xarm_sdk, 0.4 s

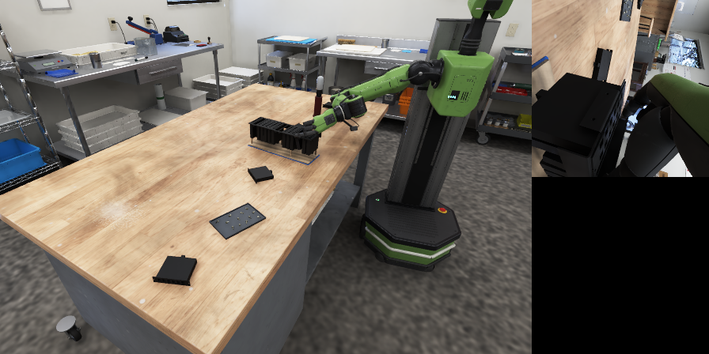R 435 -593 118, -27 -84 -47, 95 -31 0, 60, tips 15 -4 124, 15 97 125, 6 44 68, -10 41 62. Base. Camera 1540 -408 606, -80 -25 -54, -30 95 0
arm.set_servo_cartesian([434.7, -593.1, 118.0, -179.6, 62.3, 72.5])
arm.set_gripper_position(531)
arm.move_thumb(15.0, -4.3, 124.3)
arm.move_index(14.8, 97.4, 125.3)
arm.move_middle(6.1, 43.8, 68.2)
arm.move_ring(-9.9, 40.9, 61.7)
base.move(0.0, 0.0, 0.0)

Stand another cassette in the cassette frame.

arm.set_servo_cartesian([436.1, -585.1, 119.5, -179.2, 61.4, 72.8])
arm.set_gripper_position(535)
arm.move_thumb(14.4, -5.9, 124.3)
arm.move_index(15.7, 98.2, 125.2)
arm.move_middle(6.1, 43.8, 73.2)
arm.move_ring(-9.9, 39.9, 65.7)
